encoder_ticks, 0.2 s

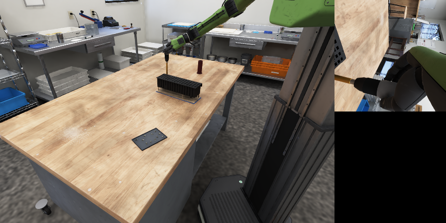R joints -25 66 47 42 -3, 361 -701 274, 63 -57 -53, 67 74 0, 27, tips 14 24 124, 23 66 125, 6 65 125, -10 43 56. Torso joints 904. Base. Camera 558 554 606, -13 -83 -54, -99 16 0
1766,2796,2586,2527,2011,27,14,24,124,23,66,125,6,65,125,-10,43,56,904,0,0,2048

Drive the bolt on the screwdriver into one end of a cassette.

1768,2793,2584,2524,2009,12,19,60,110,21,45,118,6,50,119,-10,43,56,903,0,0,2048
